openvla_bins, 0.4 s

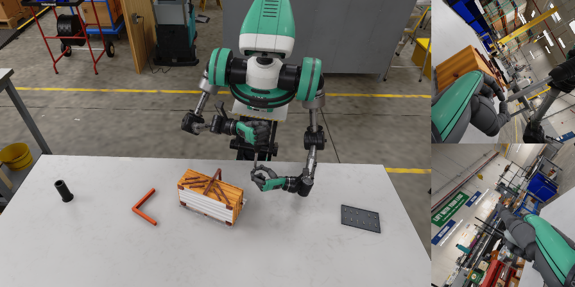R 209 -68 1030, 97 -26 -1, 16 63 -76, 0, tips 66 95 79, 21 37 77, 5 34 70, -11 33 67, -29 45 74. L 153 101 1176, -70 -60 38, 71 -49 51, 0, tips 18 -39 106, 19 -55 107, 6 -45 63, -10 -43 56, -22 -42 51. Base. Camera 1053, -1 -73 -69

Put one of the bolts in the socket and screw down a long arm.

128 128 128 128 128 128 0 128 128 128 129 128 124 129 128 123 128 126 124 128 128 127 127 128 129 128 128 128 11 128 131 128 127 123 128 128 128 132 128 131 135 128 129 133 128 128 128
